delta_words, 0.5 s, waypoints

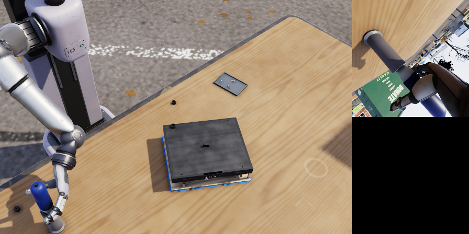R -348 883 433, -76 21 -62, 65 19 -74, 81, tips 13 -11 103, 18 89 104, 3 89 105, -10 90 102. Base. Camera 1788, 1 77 64, 100 -1 0

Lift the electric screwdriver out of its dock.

R left 19 down 16 near 17 tipaway 13 ccw 3 tipleft 5t500500501i500500500m500500500r500500500 B500500500
